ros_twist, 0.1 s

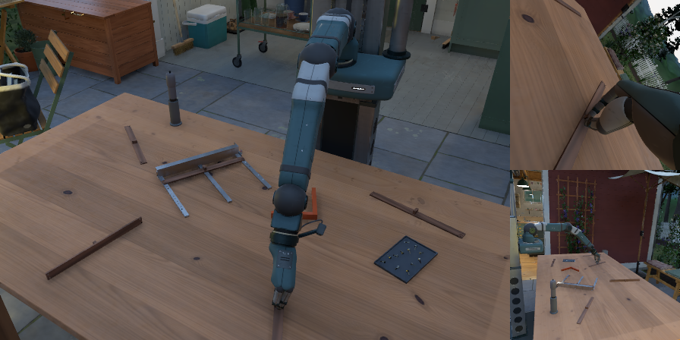R 791 104 21, 5 -14 -99, 95 32 0, 0, tips 15 38 124, 17 56 126, 6 44 68. Base. Camera 1489 362 880, -76 -34 -55, -40 91 -1

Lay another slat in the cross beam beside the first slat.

twist: {linear: {x: -0.001, y: 0.001, z: 0.048}, angular: {x: 0.00, y: 0.00, z: 0.00}}
gripper: {position: 0.000}
thumb: {thumb_x: 0.000, thumb_y: 0.000, thumb_z: 0.000}
index: {index_x: 0.000, index_y: 0.000, index_z: 0.000}
middle: {middle_x: 0.000, middle_y: 0.000, middle_z: -0.009}
cmd_vel: {linear: {x: 0.000, y: 0.000}, angular: {z: 0.00}}
